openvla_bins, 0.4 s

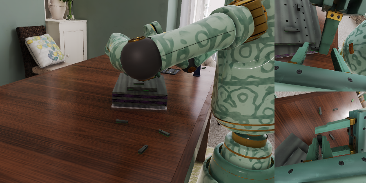R 59 -68 983, -4 89 -45, -52 -40 -75, 10. L 49 -60 977, 53 41 75, 85 -21 -48, 58. Base. Camera 391, 4 -95 -31

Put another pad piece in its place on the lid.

128 113 148 150 114 134 1 113 125 100 119 123 123 135 128 128 128
